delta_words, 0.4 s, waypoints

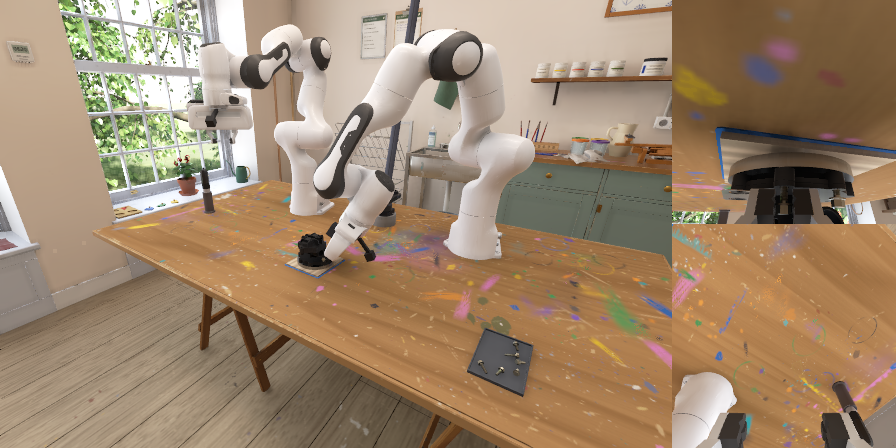R -375 141 1104, 0 100 0, -100 0 -2, 47. L -5 450 888, -48 86 18, -35 0 -94, 11. Camera 1252, 0 37 93, 100 0 0

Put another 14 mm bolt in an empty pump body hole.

L open 15
